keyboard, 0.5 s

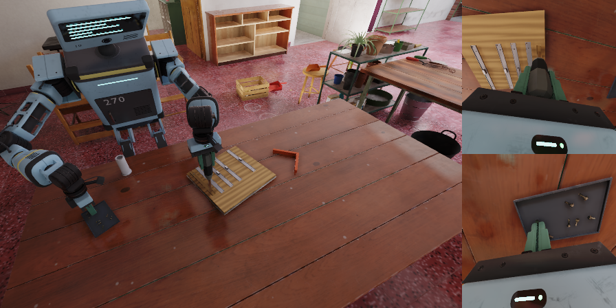R -585 751 521, 1 100 -1, 74 -1 -68, 2. L -106 580 607, 0 100 0, -91 0 -41, 34. Base. Camera 766, -2 66 75, 100 3 0

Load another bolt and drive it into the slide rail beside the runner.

R> r2 x1 L> r2 x34
